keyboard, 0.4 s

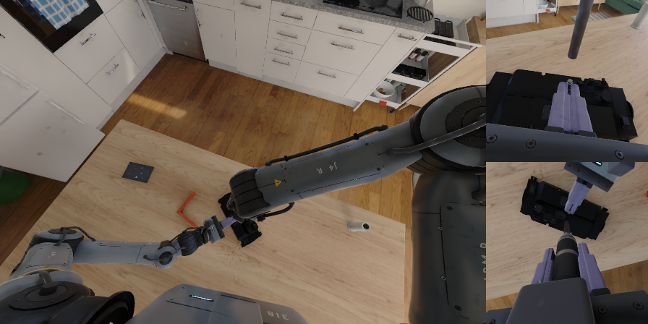R -4 595 57, -7 100 -3, -89 -5 45, 30. L -44 773 35, 80 43 42, 47 0 -88, 2. Base. Head 10 68. Camera 865, 0 93 38, 100 0 0

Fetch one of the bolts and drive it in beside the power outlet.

R> a6 r2 s3 i1 q1 l3 x29 L> d17 f5 w10
